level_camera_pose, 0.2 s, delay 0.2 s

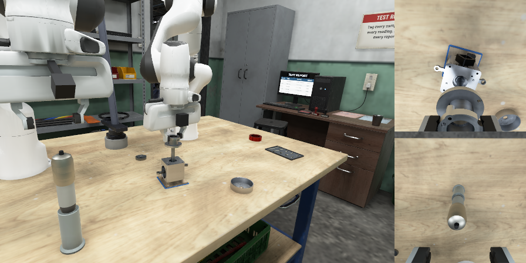R -244 105 394, 0 100 0, -75 0 -66, 62. L -65 228 709, 0 100 0, 73 0 69, 41. Camera 389, 1 28 96, 100 -5 0
R439526348500600500425500434062 L484557427500600500573500569041

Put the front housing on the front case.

L484560427500600500573500569031
